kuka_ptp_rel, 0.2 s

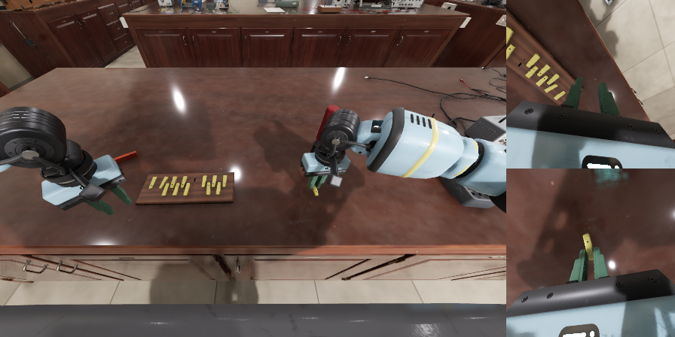R joints 110 41 -88 101 -99 87 -125, 515 -192 54, 0 0 -100, -10 99 0, 12. L joints 143 70 -116 126 -87 82 -86, 409 328 123, 0 0 -100, -65 76 0, 30. Torso joints 361. Base. Head 0 50. Camera 207 0 498, 64 0 -77, 0 -100 0

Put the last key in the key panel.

R: PTP_REL {A1 0.12, A2 -7.57, A3 0.18, A4 -4.60, A5 -0.34, A6 0.95, A7 3.69}
R: GRIP(8.8)
